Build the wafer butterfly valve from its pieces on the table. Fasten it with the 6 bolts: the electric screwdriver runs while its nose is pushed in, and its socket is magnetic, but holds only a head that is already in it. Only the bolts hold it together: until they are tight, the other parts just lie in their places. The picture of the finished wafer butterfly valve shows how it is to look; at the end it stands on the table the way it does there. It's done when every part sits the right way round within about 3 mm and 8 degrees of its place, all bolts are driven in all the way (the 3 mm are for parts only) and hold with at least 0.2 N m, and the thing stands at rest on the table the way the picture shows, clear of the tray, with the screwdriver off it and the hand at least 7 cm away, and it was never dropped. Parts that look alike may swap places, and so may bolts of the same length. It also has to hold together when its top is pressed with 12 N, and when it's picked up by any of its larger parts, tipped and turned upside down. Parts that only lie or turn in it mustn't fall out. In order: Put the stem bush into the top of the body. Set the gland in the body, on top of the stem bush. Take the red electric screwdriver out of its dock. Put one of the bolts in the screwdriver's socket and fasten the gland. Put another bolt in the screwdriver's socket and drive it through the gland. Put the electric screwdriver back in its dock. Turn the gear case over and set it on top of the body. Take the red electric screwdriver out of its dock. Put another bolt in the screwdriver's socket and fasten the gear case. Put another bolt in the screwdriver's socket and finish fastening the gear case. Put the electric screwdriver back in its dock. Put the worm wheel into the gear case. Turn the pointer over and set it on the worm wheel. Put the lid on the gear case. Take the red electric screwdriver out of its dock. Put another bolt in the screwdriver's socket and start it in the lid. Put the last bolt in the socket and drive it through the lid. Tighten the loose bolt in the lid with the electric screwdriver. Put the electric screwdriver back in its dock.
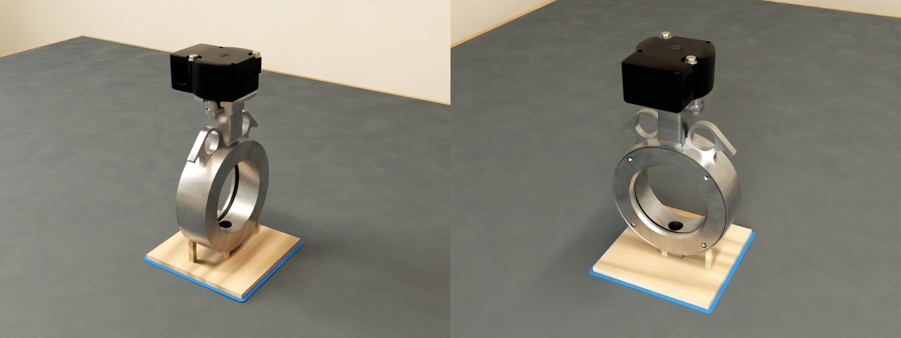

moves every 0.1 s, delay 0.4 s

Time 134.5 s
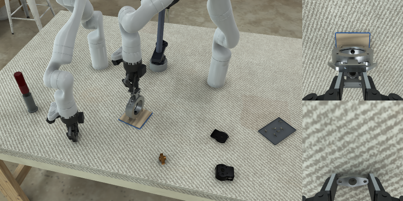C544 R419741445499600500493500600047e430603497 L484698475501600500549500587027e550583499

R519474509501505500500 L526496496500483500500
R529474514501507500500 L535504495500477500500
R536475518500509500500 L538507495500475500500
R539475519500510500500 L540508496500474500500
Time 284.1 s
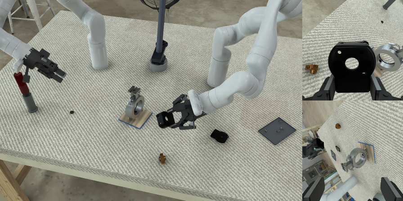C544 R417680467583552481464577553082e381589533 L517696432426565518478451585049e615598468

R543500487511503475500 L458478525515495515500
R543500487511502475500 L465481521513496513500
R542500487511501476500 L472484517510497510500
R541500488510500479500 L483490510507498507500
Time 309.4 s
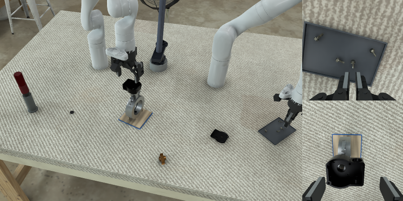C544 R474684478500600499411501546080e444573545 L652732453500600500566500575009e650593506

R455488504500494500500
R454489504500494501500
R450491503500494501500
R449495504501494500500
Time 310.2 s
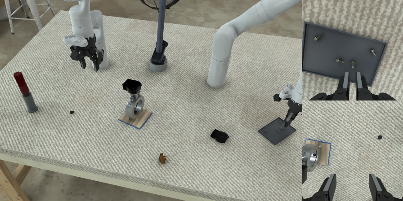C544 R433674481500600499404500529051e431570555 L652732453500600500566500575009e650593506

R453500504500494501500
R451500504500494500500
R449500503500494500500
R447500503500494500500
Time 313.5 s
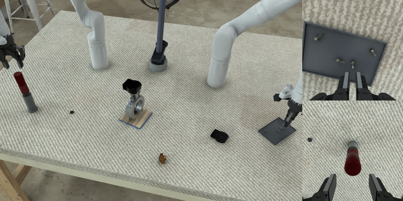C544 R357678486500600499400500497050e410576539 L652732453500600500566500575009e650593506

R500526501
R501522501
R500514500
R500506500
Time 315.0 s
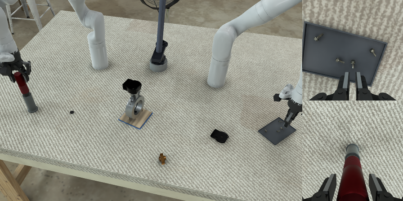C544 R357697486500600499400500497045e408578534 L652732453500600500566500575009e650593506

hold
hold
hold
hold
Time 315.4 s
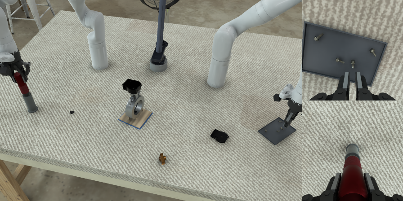C544 R357697486500600499400500497035e408578534 L652732453500600500566500575009e650593506

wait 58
R500497500 L500502501
R500493500 L500505501500499500500
R500483500 L500510501500498500500
R499472499 L500515500500497500500
R499464499 L500516500
R499462500 L500514500
R500463500 L500508500
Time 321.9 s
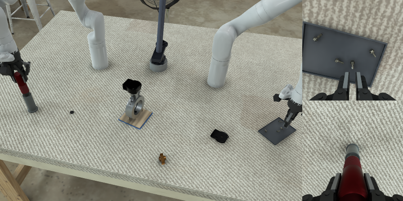C544 R357695486500600499400500497035e409578535 L652733453500600500565500576009e650594505

R500466499 L500505501
R500475499 L501502500
R500484500 L500501500
R500492500
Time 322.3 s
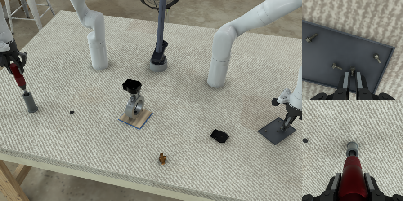C544 R357680486500600499400500497035e411575540 L652740453500600500563500577009e652597501

hold
hold
hold
hold
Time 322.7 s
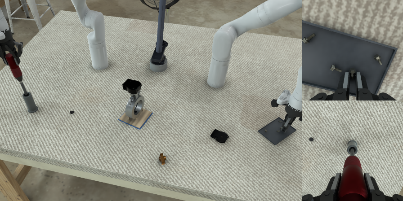C544 R357671486500600499400500497035e412575542 L653740453500600500563500577009e652597501

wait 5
L500501500500500500503
L500501500500500500497
hold
L500501500500500500495
L500501500500500500494
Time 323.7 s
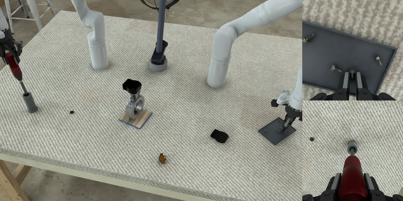C544 R357671486500600499400500497035e412575541 L653740453500600500563500577009e652597501

hold
hold
hold
hold
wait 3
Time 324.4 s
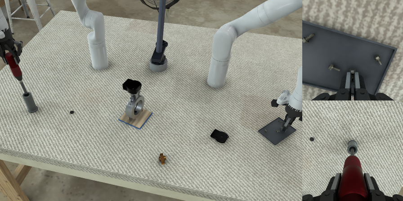C544 R357671486500600499400500497035e412575541 L653740453500600500563500577004e652597501

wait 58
L500500500
R500498500
R500495500 L500498500
R502490499500499499500 L500493500
R507486497 L499488499
R517486495499497498500 L494484499500499501500
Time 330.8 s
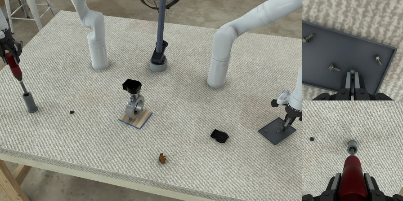C544 R357671486500600499400500497035e412575541 L653740453500600500563500577003e652597501

R527488492498495496500 L485482498501499502500
R533491490498494495500 L473484498501498504500
R537494488498493494500 L460488497502497506500
R540496488498492494500 L449491497503497507500
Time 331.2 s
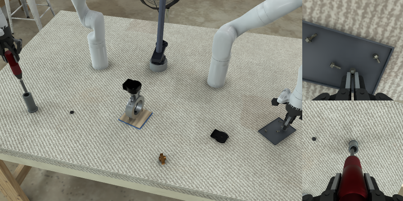C544 R359667485501600499400501496035e413574543 L652737453500600500563500578003e651595503

R540496488497493494500 L444493496503497508500
R541496488497493494500 L445494496503496508500
R540496487497493494500 L447494496503496508500
R539496487496492494500 L448493496503497508500
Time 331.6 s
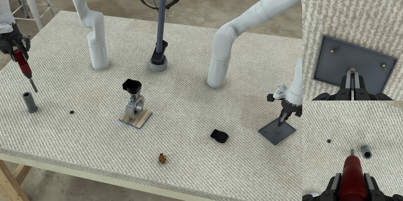C544 R373664481509600496401508486035e415573545 L639731452494600502560502580003e646591503

R540497487496492494500 L447493496503497508500
R539497488496493494500 L447494497503497507500
R539497487496493494500 L447494497503497507500
R539496487496493494500 L448494496503496508500
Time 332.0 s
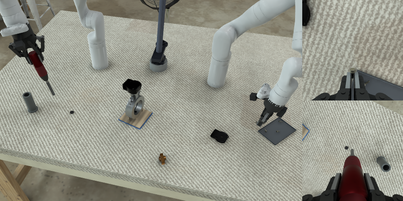C544 R391663475517598493404515475035e418572547 L615728451483598506555505583003e642591498

R540497488496493494500 L448493496504496508500
R540499488495493494500 L449493496504497508500
R540499487495493494500 L449493495503497507500
R540498487495493495500 L449494495503497507500
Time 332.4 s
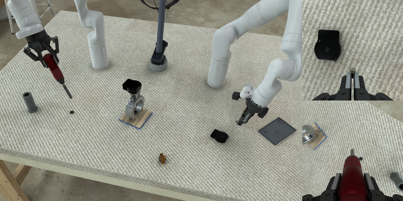C544 R408662470527596490410521463035e420572548 L593725449473596509551506586003e637592491

R540498487495493495500 L449494496503497507500
R540498488495494494500e507501497 L448494497504497508500
R540499488495494494500 L448493496504497508500
R540500487495494495500 L449492496504497507500
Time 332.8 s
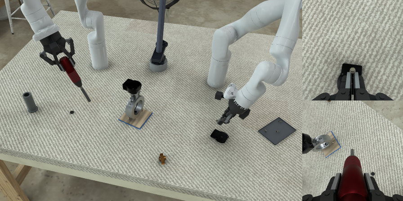C544 R425662464536593487416526452035e421572548 L571722447463592512546507589003e633594483

R540500487494493495500 L449492497504497507500
R538501488494494495500 L448493496504497507500
R535502489495495495500 L448493497504497507500
R528505491497496496500 L445492496504497507500
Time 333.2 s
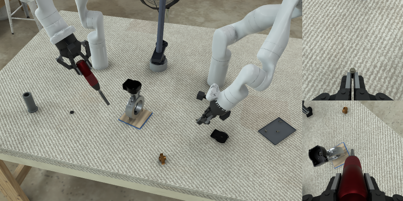C544 R442662459544589484423528443035e423572546 L548719446453587516541506591003e628599474

R519507494498498498500 L444492496504497508500
R512508496 L445493496504497508500
R507507498499500499500 L450493496504497507500e478514481
R502504499 L455492497504497506500
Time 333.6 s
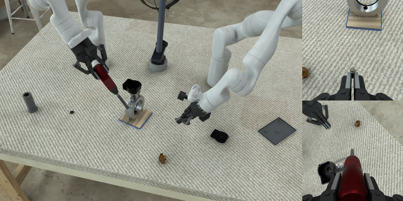C544 R459663454551584482430528434035e425573543 L526716444444580519537503593003e620604465

L463491498503498505500
L475491500
L486491501500499502500
L495494501
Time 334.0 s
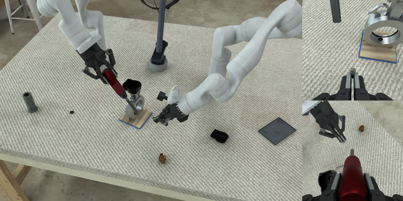C544 R463667452552583482431528433035e425573541 L503713442435573522533501594003e611610456

L499497500
R500499500
hold
hold
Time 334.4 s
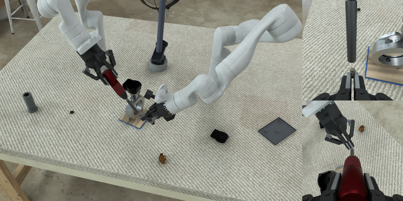C544 R463667452552583482431528433035e425573541 L494709443432570522531500595003e607610455

L500500500
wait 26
L499498500
L498497500
L497496501501500500500
L497496501
L498497500
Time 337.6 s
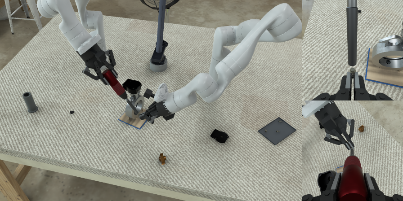C544 R463667452552583482431528433035e425573541 L493709442432570522531500595003e607610455

L498497500
hold
L499498501
L499498502
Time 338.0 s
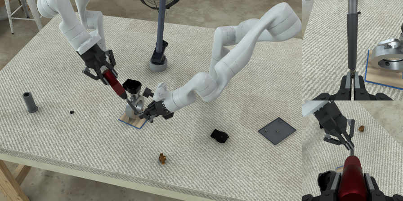C544 R463667452552583482431528433035e425573541 L492707443432569523531499595003e607609456

hold
L498499502
L498500501
L498500499
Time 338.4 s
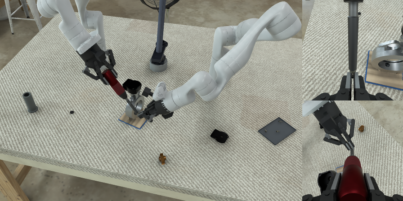C544 R463667452552583482431528433035e425573541 L492707443432570523531499595003e606609456

L498499498
R502500500502504499500 L500498498
R502500500505508498500 L501497500
R501500500509514496500 L501498501
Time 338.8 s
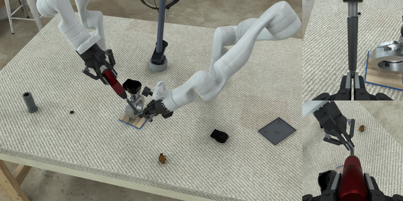C544 R463666452552583482431528433035e425573541 L492707443432570523531499595003e606609456

R500501501512518496500 L500499502
R501500500513521496500e508500499 L499500502
R501500500513522496500
R500498500514523495500 L498500500
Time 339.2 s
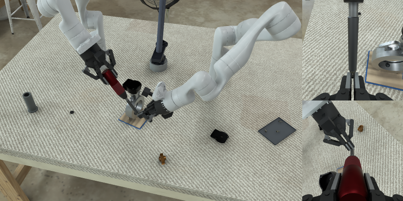C544 R463666452552583481426533441035e425573541 L492706443432570523531499595003e606609456

R500499500513523495500 L498500499
R500499500513523495500
R501499500514522495500 L501499499
R501499500514522495500
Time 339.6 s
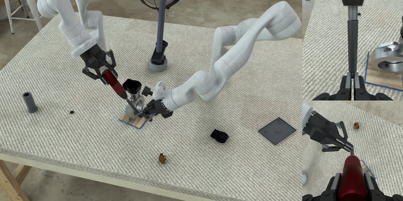C544 R463667453552584482415547474035e428573541 L492706443432569523531499595003e606609456

R501500500514522495500 L501499499
R500500500514522495500
R500499500514522495500 L500500501
R500499500509515497500
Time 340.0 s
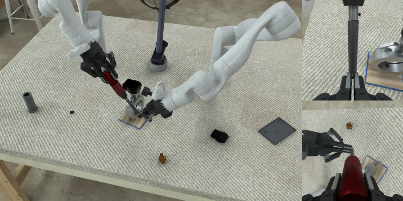C544 R463667453551584482417553514035e430573541 L492706443432570523531499595003e606609456

R501499500500501500500
R500499500493490502500
R500500500490484503500
R500500500492486502500 L499499500
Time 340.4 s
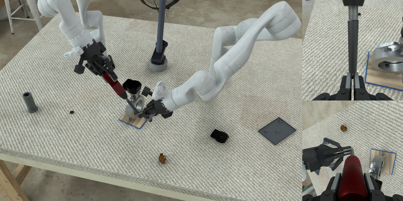C544 R463667453551584482431552550035e431574541 L492706443432569523531499595003e606609456

R500500499496493501500
hold
hold
hold
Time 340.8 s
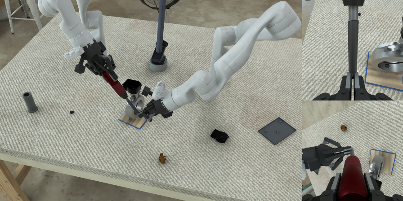C544 R464667453551584482423554534035e430574541 L492706443432569523531499595003e606609456

hold
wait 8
R500500500
hold
hold
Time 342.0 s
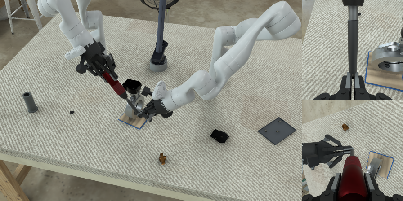C544 R463667453551584482421554530035e430574541 L492706443432570523531499595003e606609456

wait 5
L500500500500500500514
L500500500500500500509
hold
L500500500
R500498500
hold
hold
hold
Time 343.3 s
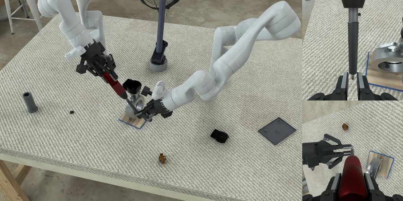C544 R464667453551584482421554530035e430574540 L491706443432570523531499595015e606609456

hold
hold
hold
hold
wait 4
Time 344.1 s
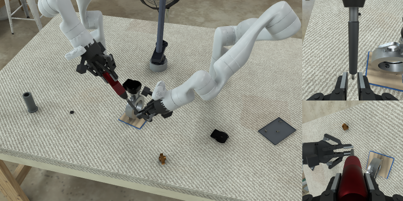C544 R464667453551584482421554530035e430574541 L492706443432570523531499595015e606609456

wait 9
R499498500
R498497500 L502500499
R497495501 L505499498
R496491502 L511499497
R495487503500500501500 L519498497500499499500
R496482504499498503500 L528500496500499497500
R503476509499494507500 L538502498501498495500
R511471514499490512500 L546505502502497493500
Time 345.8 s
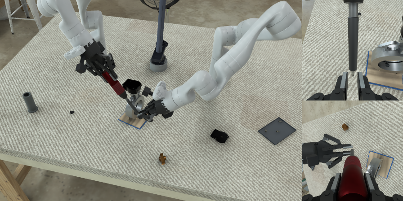C544 R463666453551584482421554530035e430573541 L493706442432570523531499595015e608609456

R521469517499487517500 L550507503501496492500
R526470518499485519500 L550508504501496492500
R529473518500484519500 L548508504501495492500
R527477516501484518500 L547508503501495491503
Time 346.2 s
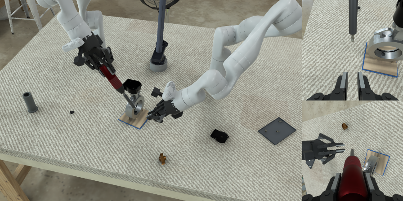C544 R463657456545588484416548525035e431572546 L507706442435573522528497596015e615604462

R528481516503484516500 L548507503501496491503
R526485515503486515500 L551507503501496491503
R521494512503488512500 L552508503501495491503
R516502509502491509500 L552508504501495491495
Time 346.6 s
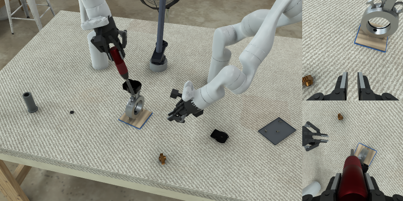C544 R473645464522597491403522505035e439573545 L528710443443580518521493598015e621597472

R508507505501495505500 L552508503501495491500
R505507502 L552508503501495491500
R500505500 L549507504500495491500
L548507503500495492500
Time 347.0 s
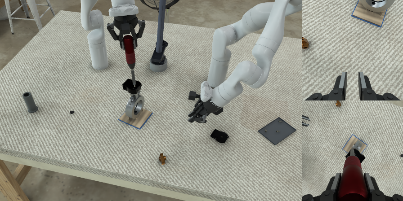C544 R482640469503600497401503486035e448576540 L549713445452586516513489599015e625592481

L549507503500495491500
L551508504500494491500
L551508504499494491500
L552508504499495491500
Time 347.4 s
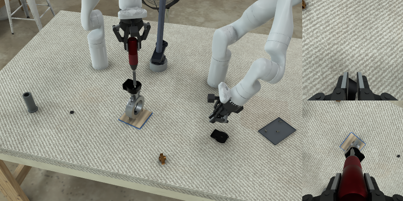C544 R484643470500600498401500483035e448576540 L571716446462592512504488599013e628588489

L551507504499495491500
L551507503499494492500
L548506503499494492500
R500500500501500501500 L548506503499494492500
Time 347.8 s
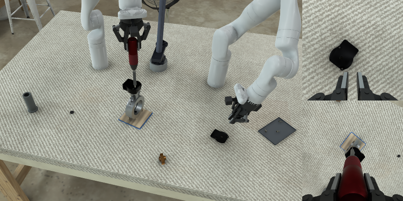C544 R484643470500600498401500483035e448576540 L593720448472596509493489599013e629586494

L549506503498495492500
R500499500500500500500 L551508503498494492500
L551508503498494491500
R500498500 L549509503498494492500
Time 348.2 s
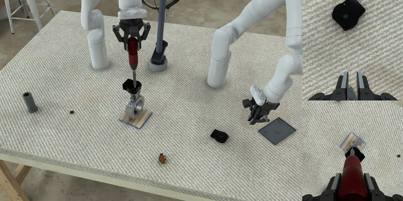C544 R484643470500600498401500484035e449576539 L615722449483598506484491598013e631585498

L542511503498495493500
L531513503499496495500
L517512501499498497500
L508511501
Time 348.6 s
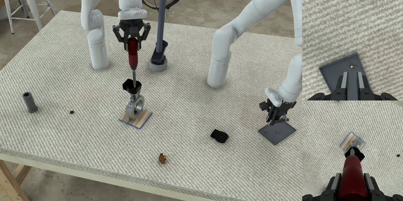C544 R484643470500600498401500484035e449576539 L637726451494600502475496597013e634586500

L502507501500500498500
L499504500500500499500
hold
L500500500
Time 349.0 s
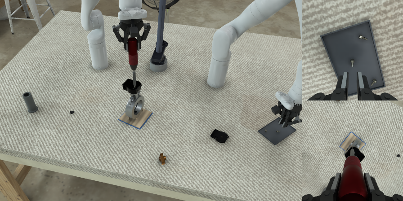C544 R484643470500600498401500484035e449576539 L648731452499600500470500595013e637588498

hold
hold
hold
hold
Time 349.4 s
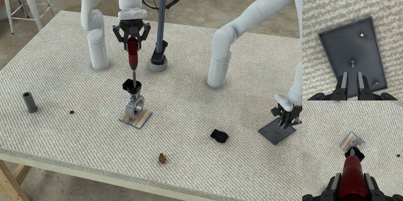C544 R484643470500600498401500484035e449576539 L648732452500600500470500595013e637588497

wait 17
R500501500
R500503501
R500507502
R500510501
R500512500
